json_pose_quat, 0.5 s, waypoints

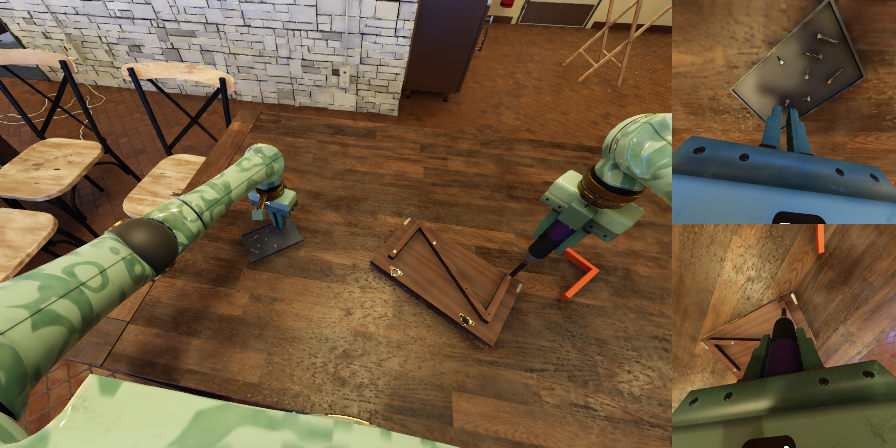R 484 -335 966, 0 0 -100, -71 -70 0, 33. L 565 242 792, 0 0 -100, 22 98 0, 9. Base. Camera 130 12 1395, 60 10 -79, 16 -99 0
{"right": {"position": [0.484, -0.335, 0.966], "rotation": [0.001, -0.923, 0.385, 0.002], "gripper": 0.033}, "left": {"position": [0.565, 0.242, 0.792], "rotation": [0.000, -0.112, -0.994, -0.001], "gripper": 0.009}, "base": [0.000, 0.000, 0.000]}

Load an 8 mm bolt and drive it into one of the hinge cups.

{"right": {"position": [0.484, -0.335, 0.957], "gripper": 0.022}, "left": {"gripper": 0.010}}
